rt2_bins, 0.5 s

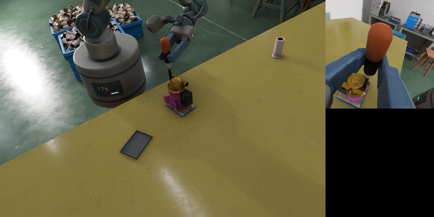R 323 318 236, 75 -57 -33, -61 -79 -3, 28. Base. Camera 1142 394 781, -70 -10 -71, -1 99 -13

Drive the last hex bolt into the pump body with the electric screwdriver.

0 128 128 128 128 128 128 255 128 128 128
